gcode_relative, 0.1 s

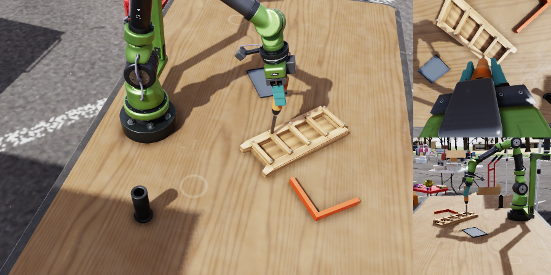R 380 23 183, 25 2 -97, 7 -100 0, 39. Camera 374 -795 888, -16 65 -74, 97 24 1

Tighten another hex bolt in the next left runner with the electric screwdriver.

G91 G1 X0.0 Y0.0 Z0.0 A0.0 B0.0 C0.0 S29.1
